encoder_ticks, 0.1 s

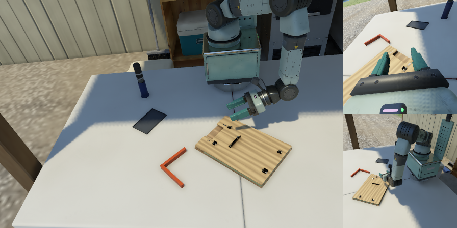R joints -39 63 -7 113 -60 67 -7, 369 -16 877, 13 -93 -35, -99 -14 0, 58. Camera 1205 -51 1654, -72 -19 -67, -10 98 -16
1606,2765,1972,3331,1370,2806,1965,58

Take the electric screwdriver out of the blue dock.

1648,2645,1990,3406,1365,2737,1928,58
